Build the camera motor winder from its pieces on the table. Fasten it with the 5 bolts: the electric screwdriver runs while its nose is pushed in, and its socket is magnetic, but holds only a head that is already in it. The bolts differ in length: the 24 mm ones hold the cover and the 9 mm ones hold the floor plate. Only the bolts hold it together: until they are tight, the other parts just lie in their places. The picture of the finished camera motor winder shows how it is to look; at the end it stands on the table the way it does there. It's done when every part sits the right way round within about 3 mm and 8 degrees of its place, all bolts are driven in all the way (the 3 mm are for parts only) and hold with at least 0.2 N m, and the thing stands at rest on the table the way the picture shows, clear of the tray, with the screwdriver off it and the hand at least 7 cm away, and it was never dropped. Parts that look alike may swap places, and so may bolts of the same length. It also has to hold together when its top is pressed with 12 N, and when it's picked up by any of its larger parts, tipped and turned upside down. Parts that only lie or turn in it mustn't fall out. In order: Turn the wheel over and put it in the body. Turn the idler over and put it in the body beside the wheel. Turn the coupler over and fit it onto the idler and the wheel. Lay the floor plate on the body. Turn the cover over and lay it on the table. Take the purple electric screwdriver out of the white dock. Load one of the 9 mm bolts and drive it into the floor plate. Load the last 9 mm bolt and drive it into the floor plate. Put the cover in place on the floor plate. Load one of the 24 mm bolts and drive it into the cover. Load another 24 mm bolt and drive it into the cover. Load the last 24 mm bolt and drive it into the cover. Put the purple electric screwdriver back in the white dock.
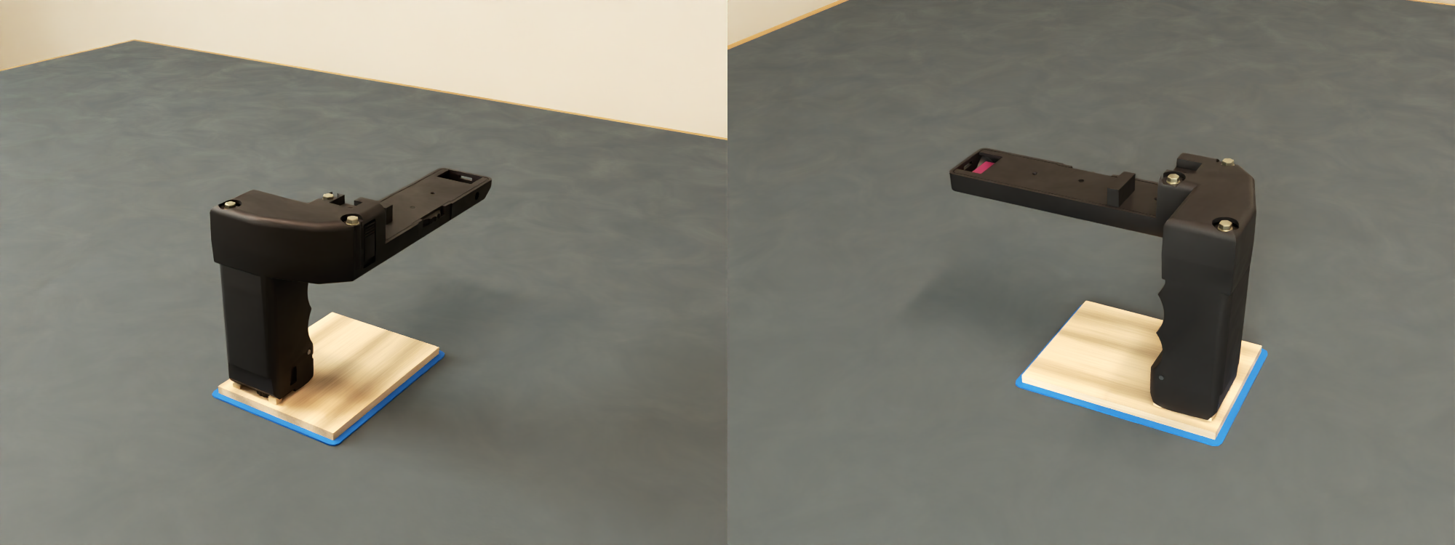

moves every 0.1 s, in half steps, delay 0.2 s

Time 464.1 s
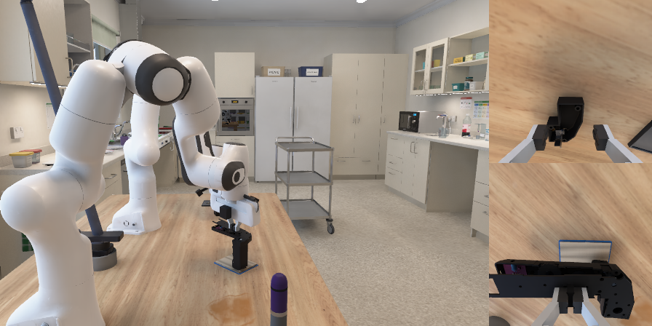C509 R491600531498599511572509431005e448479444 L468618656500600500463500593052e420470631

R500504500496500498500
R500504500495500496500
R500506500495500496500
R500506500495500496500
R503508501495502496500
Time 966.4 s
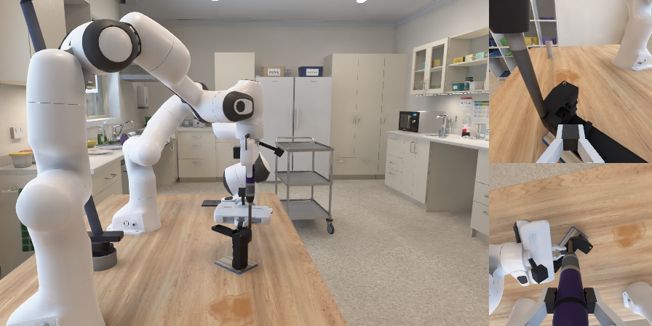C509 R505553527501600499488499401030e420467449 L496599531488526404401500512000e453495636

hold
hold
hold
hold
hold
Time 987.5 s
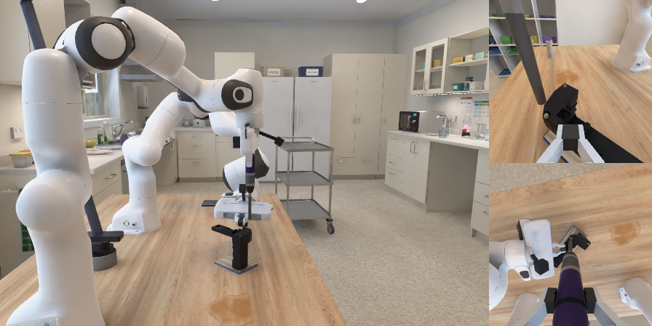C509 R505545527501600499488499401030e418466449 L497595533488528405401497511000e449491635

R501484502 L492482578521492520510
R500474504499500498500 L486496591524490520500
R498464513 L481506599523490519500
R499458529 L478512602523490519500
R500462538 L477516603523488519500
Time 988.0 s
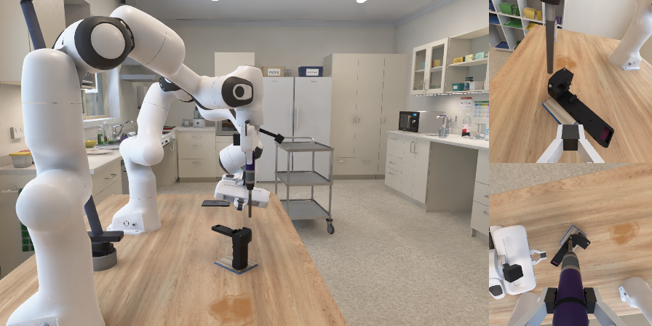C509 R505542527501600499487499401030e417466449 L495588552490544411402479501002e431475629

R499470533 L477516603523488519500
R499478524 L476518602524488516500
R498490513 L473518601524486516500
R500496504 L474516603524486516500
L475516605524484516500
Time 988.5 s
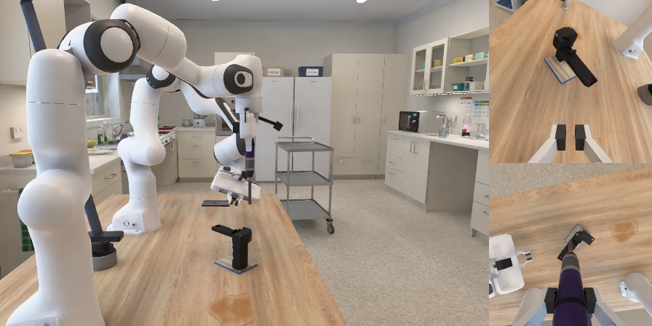C509 R504533535502600498487499401030e420467450 L489592579491560421408465484010e419468622

L475516605524484516500
L477516603524484513500
L476516602524482513500
L477516603524482513500
L478516602524482513500
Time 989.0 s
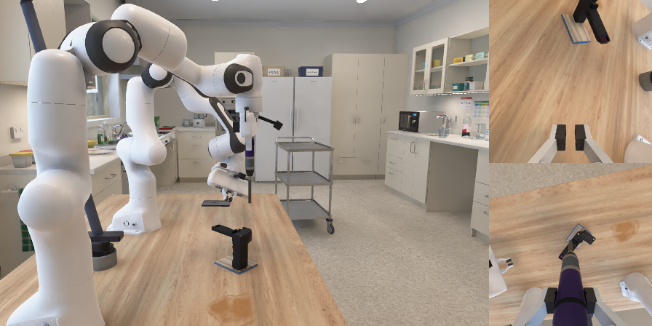C509 R504533535502600499488499401030e420467451 L482596606492575434417458462010e413466620

L480518601523480511500
L481518603522480510500
L479516604522480510500
L477512603524480509500
L475512605524478509500
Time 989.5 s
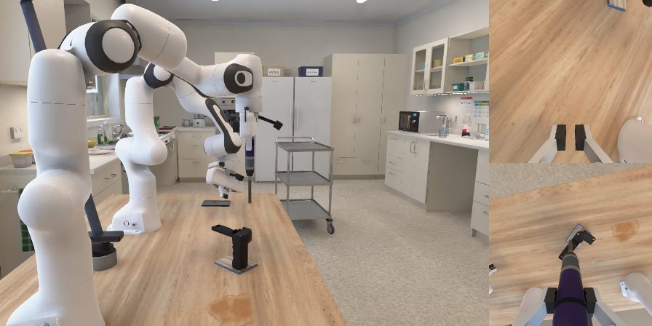C509 R504533535502600499488499401030e420467450 L476600633494586449431460440010e411466623

L475512605523478507500
L478514605523478507500
L478514605525478506500
L476516606524476504500e495510545
L474516607523476503500
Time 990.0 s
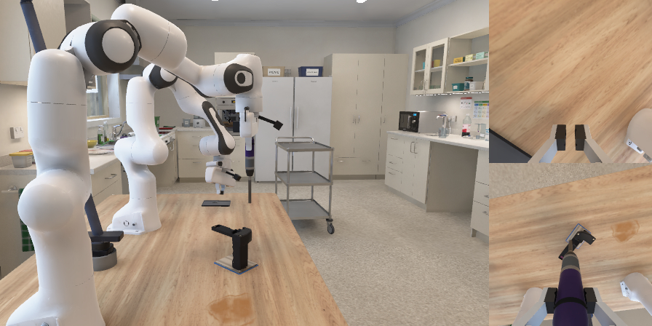C509 R504533535502600499488499401030e420467450 L470603661496594467448470420010e410467630

L475516605523476503500
L477516603524478501500
L476518602523478500500
L476522599521478499500
L479530581516480499500e525522536
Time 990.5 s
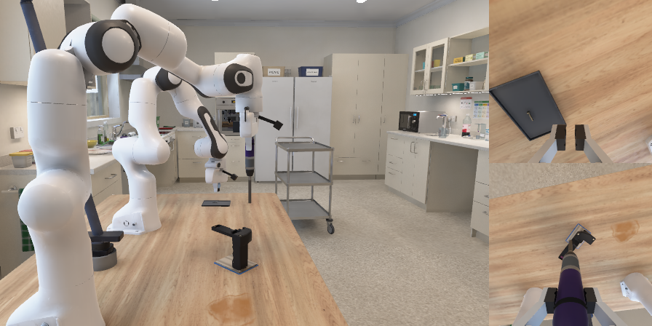C509 R504533535502600499488499401030e420467450 L463607689498599486469486406010e409470641

L485540559513486499500
L492548533509494499500
L496554512504498500500e539530530
L501544502
L500530500
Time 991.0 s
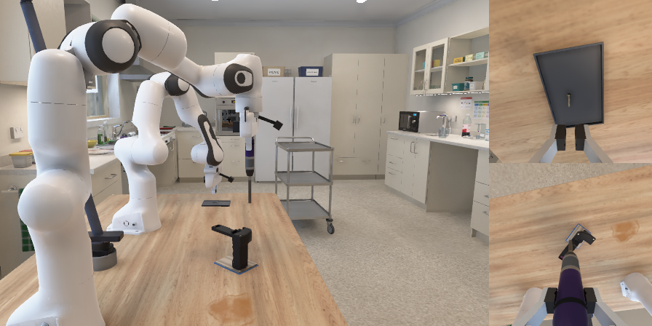C509 R504533535502600499488499401030e420467450 L459615707500600499483499401010e414476651

hold
R500498500 L499506498
hold
hold
L500500500
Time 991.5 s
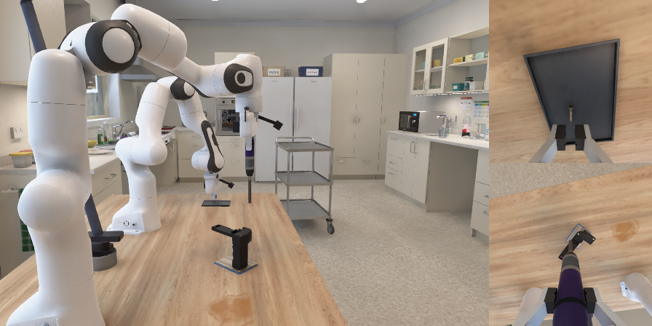C509 R504533535502600499488499401030e420467451 L459622708500600500483500401010e419479655

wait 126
L500502500
L500506500e512504497
L500510500
L502516499500502500500
L500520500e518512506
L502518499
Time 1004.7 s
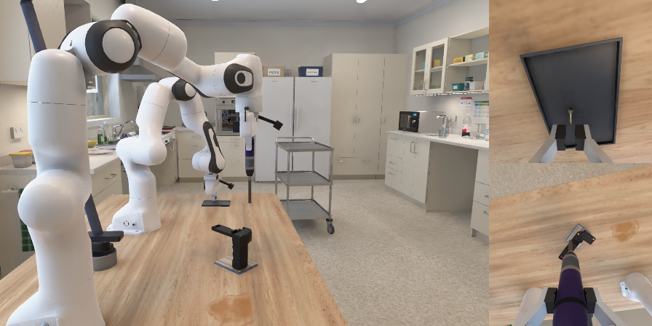C509 R504533535502600499488499401030e420467451 L458623708500600500483500401010e421480655

L500512500
L500508500e512506500
hold
L502502499
hold
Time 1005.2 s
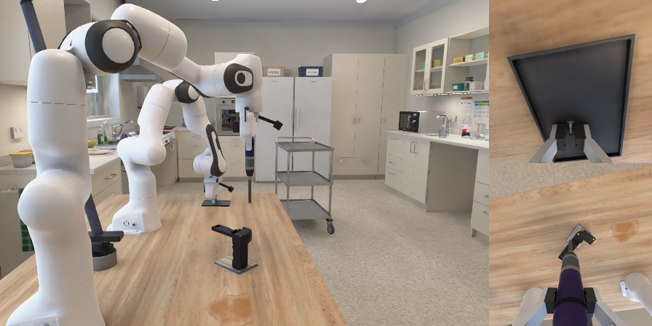C509 R504533535502600499488499401030e420467450 L459627707500600500482500402010e424482656

L500500500500500500496
hold
L500500500
hold
L500500500500500500497
hold
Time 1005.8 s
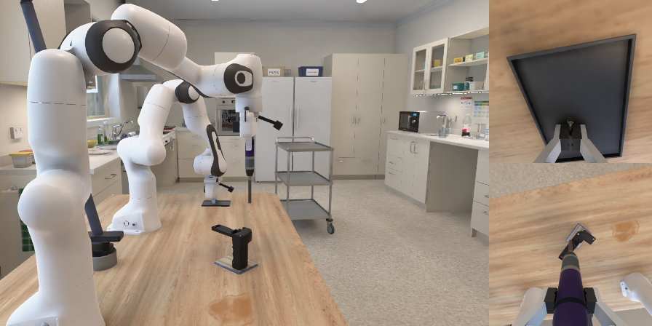C509 R504533535502600499488499401030e420467451 L459627708500600500483500402003e425483656

hold
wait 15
L500494500498502501500
L500484500494506501500e495490489
L502466499487514501500
L503452493479518501500
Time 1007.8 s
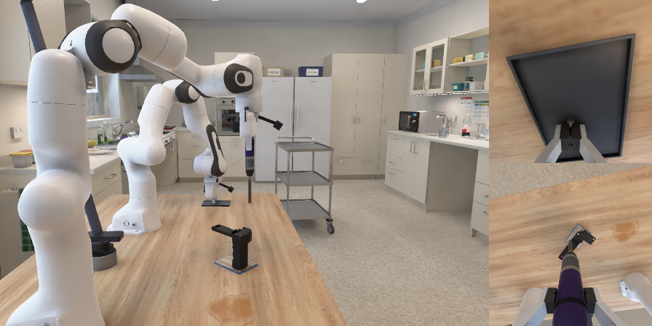C509 R504533535502600499488499401030e420467451 L459627707500600499482499402002e424482656

L507448477477522500500
L513456457477522500500
L520468434476524499500
L522480414473524498500
L526486402473522498500
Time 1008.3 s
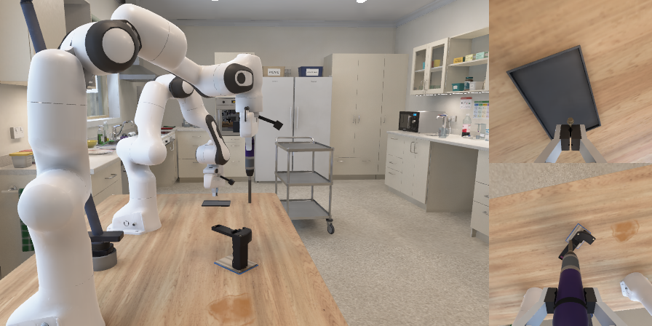C509 R504533535501600499487499401030e420467450 L460616702498598483466483408002e418476650

L529486398475522497500
L530486397474522495500
L532486396472522493500
L532486396472522493500
L530486397473522491500
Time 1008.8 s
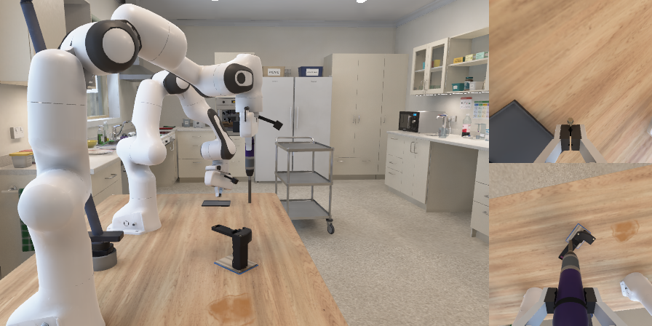C509 R504533535502600499488499401030e420467451 L468611678495592461446465423002e417473643

L529486398472520489500
L529486398472518489500
L527484399472518489500
L527480399472518489500
L527480399471518487500
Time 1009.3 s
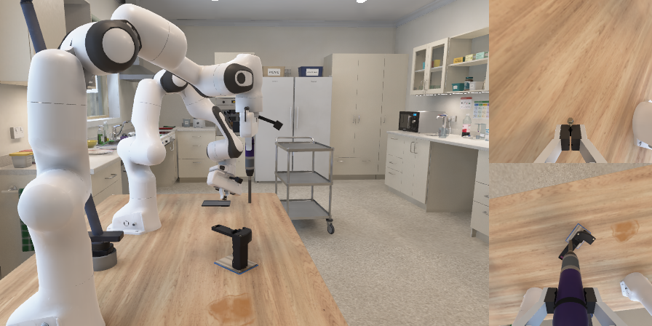C509 R504533535502600499488499401030e420467451 L476608650493581442430454445002e419472639

L527484399473518486500
L527486399473516486500
L527486399472514485500
L526488397472514485500
L526488397472514485500
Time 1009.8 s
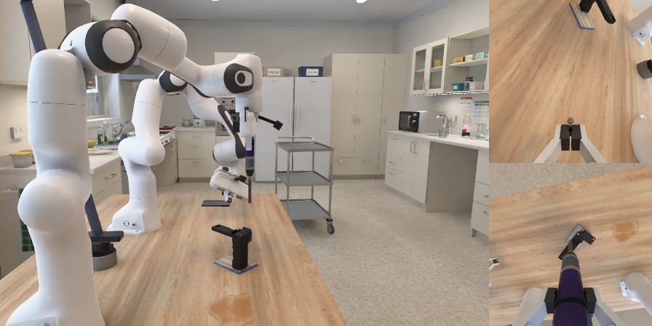C509 R504533535502600499488499401030e420467451 L483603624490566425417453470002e422472636

L527486399472512482500e525516510
L528486401471510483500
L529484402471508483500
L529484402472508482500
L529484398471508480500
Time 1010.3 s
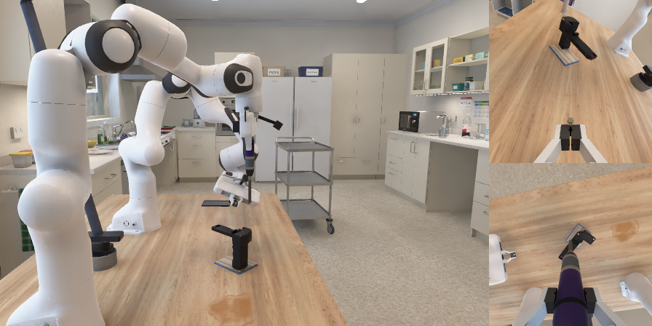C509 R504533535502600499488499401030e420467451 L490599597489547412408462492002e429476637

L529484398471508480500
L527486399471506480500
L528486401471504480500
L528486401472502482500
L528484401474502481500e546546509
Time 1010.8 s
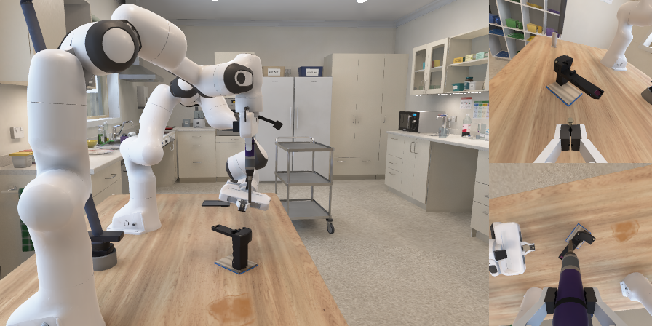C509 R504533535502600499488499401030e420467451 L498595570488525404402480507002e439483639

L523486404478502483500
L517486412483500487500
L507488423489498493500
L500490434
L494494452
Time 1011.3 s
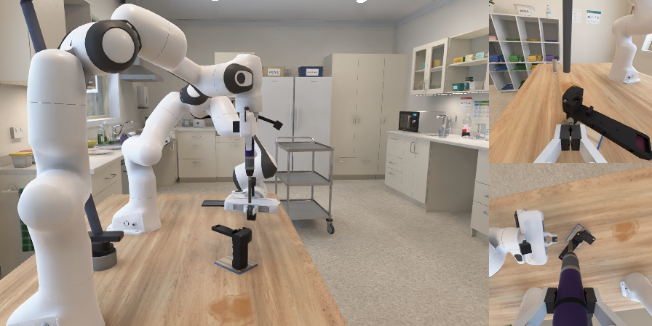C509 R504533535502600499488499401030e420467451 L505590545487506401401498513002e450494639

L496496470500500500500
L499498487
hold
L500500500
hold
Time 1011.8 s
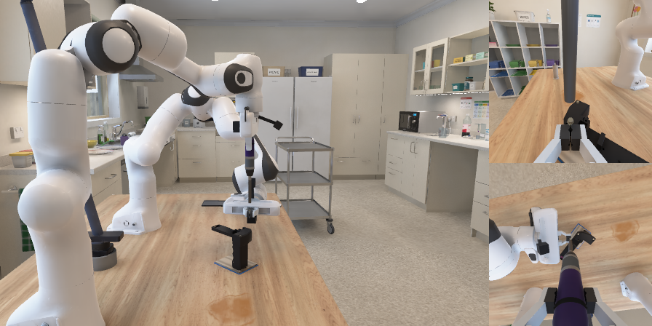C509 R504533535502600499488499401030e420467451 L504588534488504401401500512002e453495636

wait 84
L500500500500500500509
L500498500
L501494502
L501488502
L500482500500500500509
L500478500
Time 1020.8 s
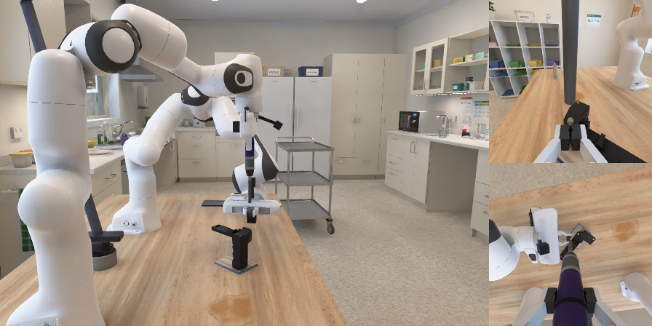C509 R504533535502600499488499401030e420467451 L504588534488504401401500512002e453495636

L500478500
L499482498
L499486498
L500490500
L501490502
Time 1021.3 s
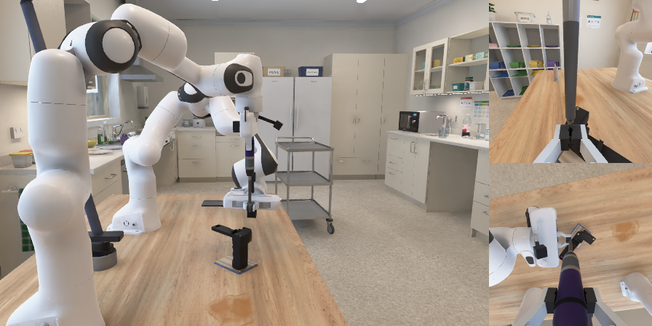C509 R504533535502600499488499401030e420467451 L504583534488504401401500512003e450491635

L500490500
L500490500500500500509
L500490500
L502488499
L502490499
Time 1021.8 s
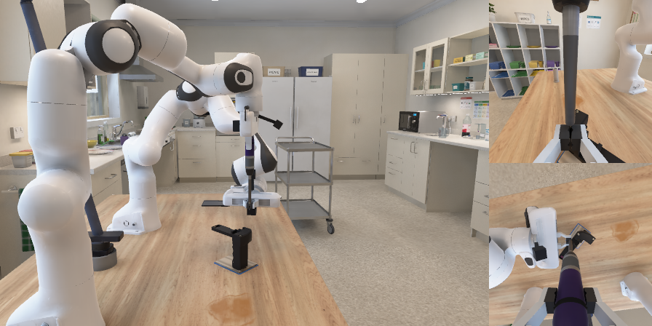C509 R504532535501600499488499401030e420467451 L504581534488504401401499512003e448490635

hold
L500494500
hold
hold
L500498500
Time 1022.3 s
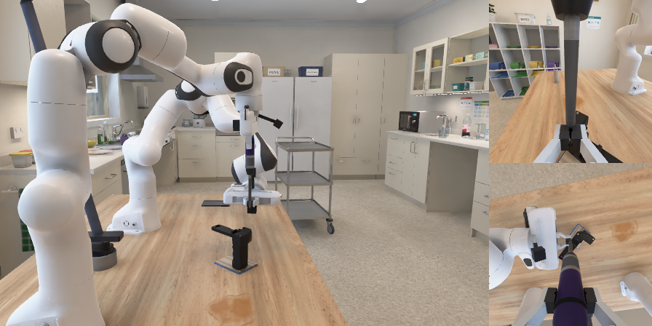C509 R505532535502600498488499401030e420467451 L504579534488504401401499512003e448489634

L500496500
hold
L502498499
hold
L500502500
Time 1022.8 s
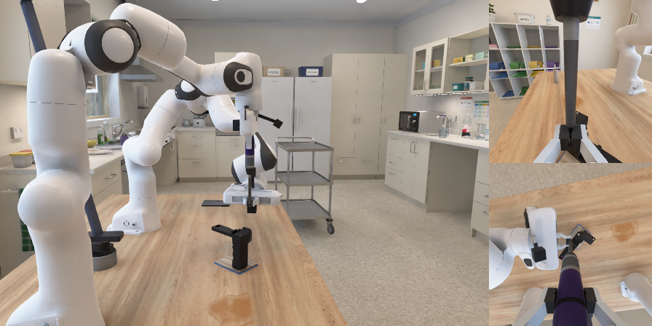C509 R505532535502600499488499401030e420467450 L504579534487504401401499513003e447489634

L500502500
L500502500
L500502500
hold
hold
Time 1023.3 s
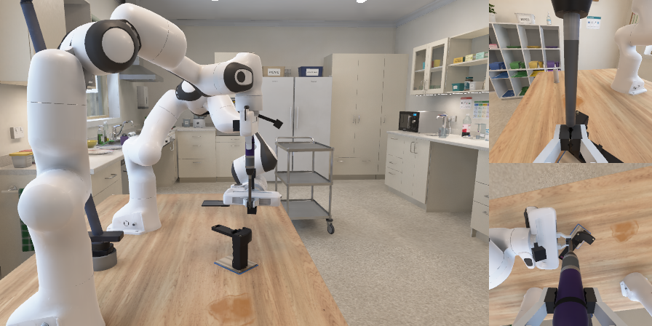C509 R505532535502600499488499401030e420467450 L504580534488504401401499512003e448489634

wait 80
L500500500500500500514
L500500500500500500511
hold
hold
R501502497 L500500500
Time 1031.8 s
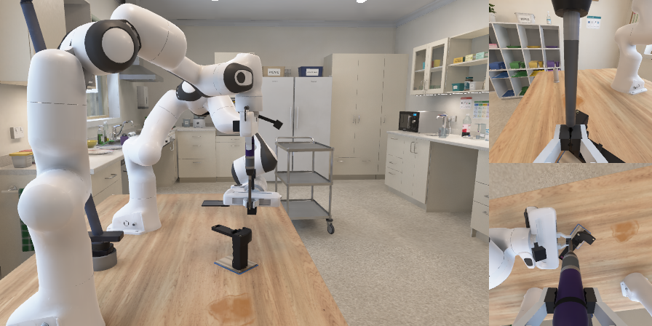C509 R504533535502600499488499401029e420467450 L504581534488504401401500512006e448490635

R500500493 L500502504
R500500488 L499506510
R497502480 L495512515502500499500
R488506477 L485520514506500499495
R480514472 L469526507513500499500
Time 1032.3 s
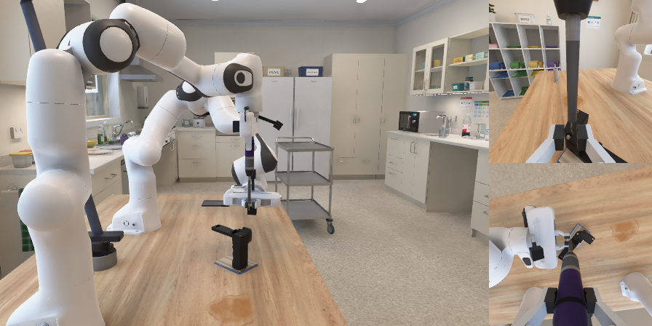C509 R504533534501600499487499401030e419466450 L504581535488504401401500512014e448490635

R472524473 L459532502518500498495
R469532472 L452534499520500497497
R471534476 L453536500520500497500
R480532482 L459532495518500498500
R488526488 L468530489513500499500
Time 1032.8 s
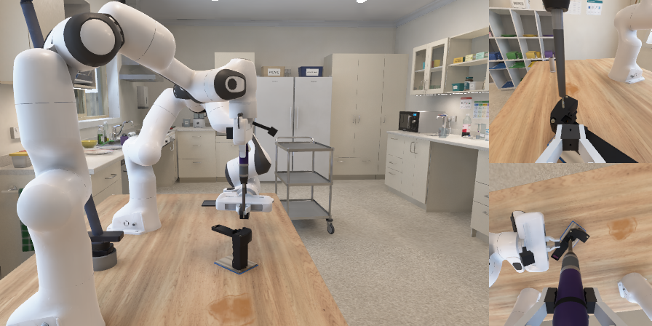C509 R499539527502600499488499401030e411465447 L496588537488516402401500512000e446486632

R495516496 L481524484
R497506499 L491520482504500500500
L497516483
L499512487
L501512494500500500500
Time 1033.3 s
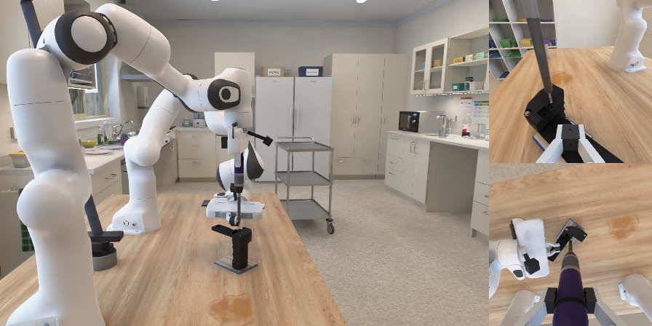C509 R496545524502600499488499401030e409464447 L489596534489525404401500512000e446486629

L501508497
L499508498
L500508500
hold
hold
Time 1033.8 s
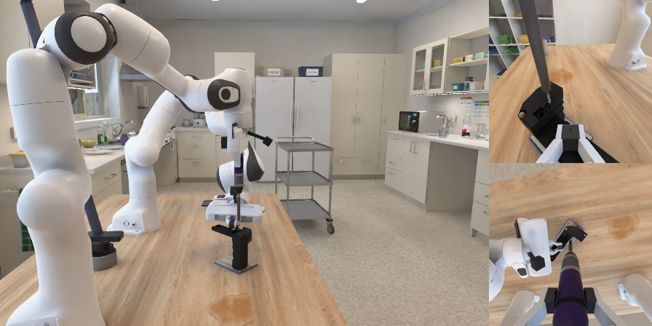C509 R496545524502600499488499401030e408464447 L489598532488527405401498512000e448487628

hold
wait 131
R500500500
R500502500
R501504502
R502506503
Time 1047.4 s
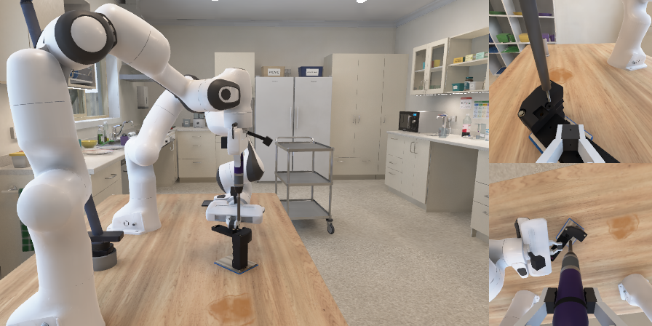C509 R496545524502600499488499401030e409464447 L489598532488528405401498512000e448487628

R502506503
R501506502
R502506499
R502506499
hold
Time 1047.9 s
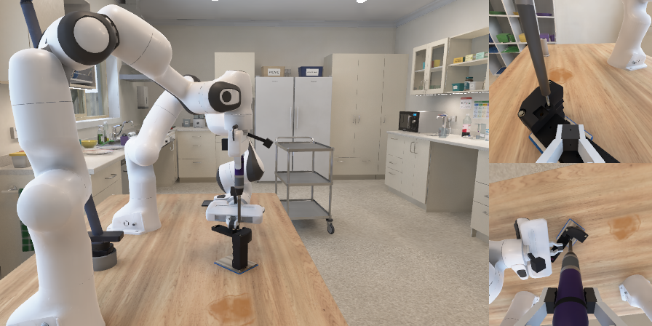C509 R496547525502600499488499401030e410464447 L489598532488528405401498512000e448487628

hold
R500500500
hold
hold
hold
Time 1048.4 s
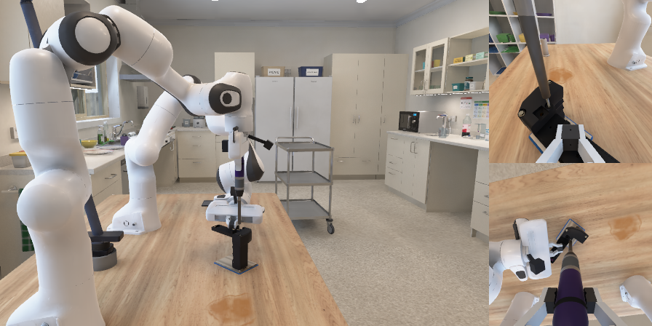C509 R496548525501600499488499401030e410464447 L489598532488528405401498512000e448487628

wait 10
R500502500
R500508500
R500512500
R500514500
R500512500
R500512500
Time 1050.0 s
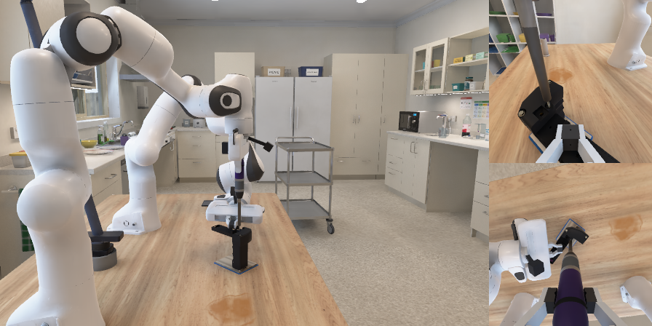C509 R496549525501600499488499401030e411464447 L489598532488528405401498512000e448487628

R500510500
R500512500
hold
hold
R499508498
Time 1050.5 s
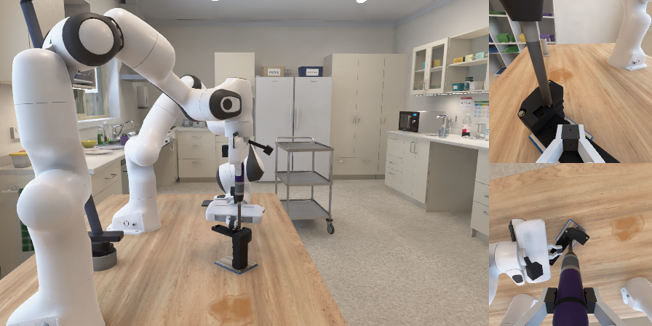C509 R496552525501600499488499401030e412465448 L489598532488528405401498512000e448487628

R499510498
hold
hold
R500510500
hold
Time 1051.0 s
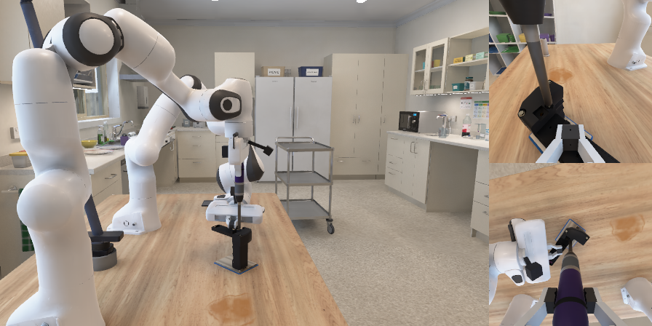C509 R496552525501600499488499401030e412465448 L489598532488528405401498512000e448487628

R500512500
hold
hold
hold
R499510498
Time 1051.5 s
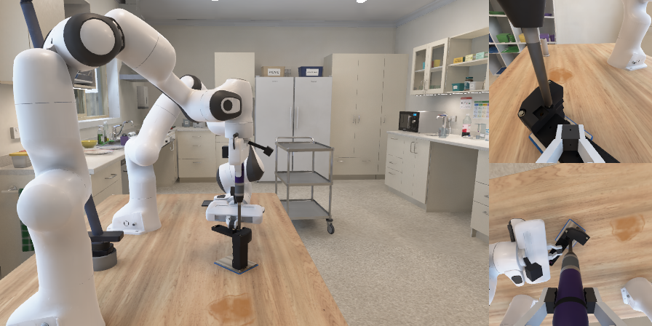C509 R496552525501600498488499401030e412465448 L489598532488528405401498512000e448487628

R499512498
hold
hold
hold
hold
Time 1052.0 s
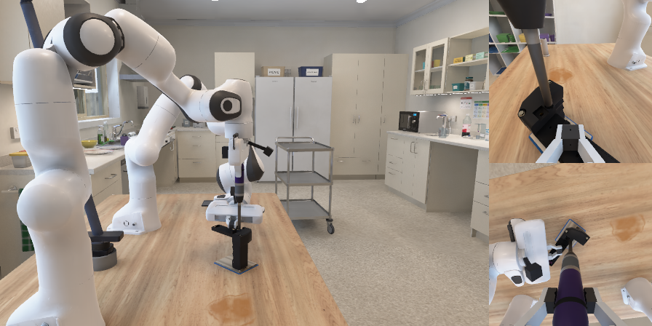C509 R496553525501600499488499401030e412465448 L489598532488528405401498512000e448487628

R500512500
hold
hold
hold
hold
